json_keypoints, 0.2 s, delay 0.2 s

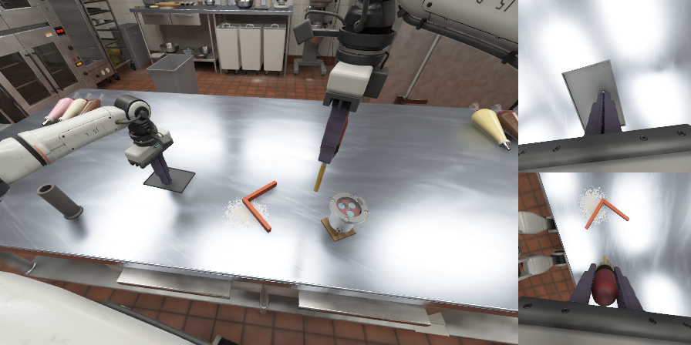R 491 -11 259, 0 0 -100, 98 -17 0, 36. L 485 468 16, 0 2 -100, -100 7 0, 2. Base. Head 18 45. Camera 148 25 510, 67 22 -71, 31 -95 0
{"right": {"points": [492.0, -11.7, 378.7, 464.1, -6.6, 258.8, 518.9, -16.2, 258.6]}, "left": {"points": [484.8, 465.3, 135.8, 474.5, 468.5, 15.8, 496.1, 467.0, 15.9]}, "base": [0.0, 0.0, 0.000], "head": [0.315, 0.786]}

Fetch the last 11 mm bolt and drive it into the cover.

{"right": {"points": [491.7, -11.7, 379.8, 468.8, -7.5, 259.9, 513.8, -15.4, 259.7]}, "left": {"points": [485.4, 446.3, 160.1, 475.5, 432.3, 40.9, 495.4, 431.1, 41.1]}}
